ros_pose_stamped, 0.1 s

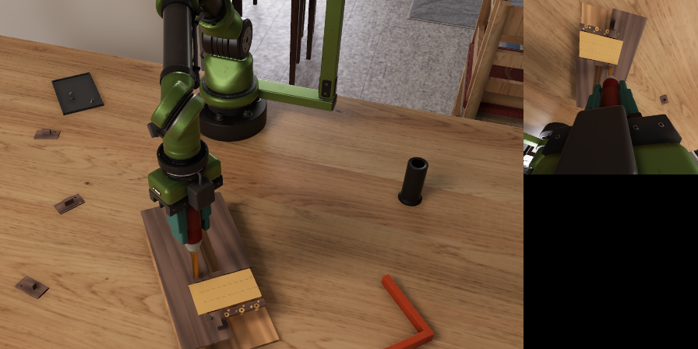R 487 113 176, 0 0 -100, 86 -50 0, 31. Camera 1050 395 856, -70 -21 -68, -29 96 1
pose: {position: {x: 0.4870, y: 0.1131, z: 0.1759}, orientation: {x: 0.867, y: 0.498, z: -0.003, w: 0.000}}
gripper: {position: 0.0312}

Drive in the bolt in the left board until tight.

pose: {position: {x: 0.4870, y: 0.1131, z: 0.1710}, orientation: {x: 0.867, y: 0.498, z: -0.002, w: 0.000}}
gripper: {position: 0.0004}
